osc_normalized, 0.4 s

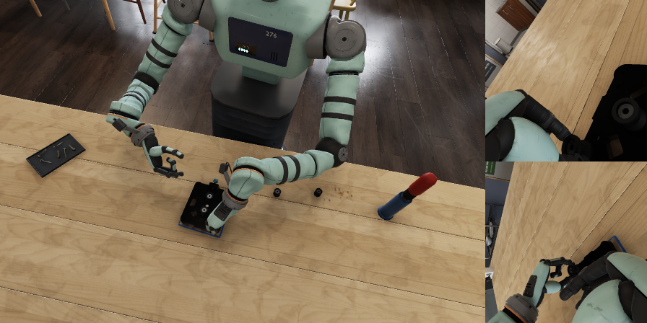R 525 -74 944, 0 98 21, 57 17 -80, 21, tips 13 16 104, 13 63 106, 5 36 62. L 598 56 806, -1 0 -100, -94 35 0, 5, tips 13 -27 105, 13 -51 105, 6 -37 53. Base. Camera 846 158 1554, -53 -12 -84, -32 94 7

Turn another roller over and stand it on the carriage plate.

[0.000, 0.000, 0.000, 0.000, 0.000, 0.000, 0.47, 0.000, 0.000, 0.000, 0.000, 0.000, 0.000, 0.000, 0.000, 0.000, 0.000, 0.000, 0.000, 0.000, 0.000, 0.000, 0.72, 0.002, 0.038, 0.001, -0.001, -0.042, 0.002, 0.000, 0.000, 0.000, 0.000, 0.000, 0.000]
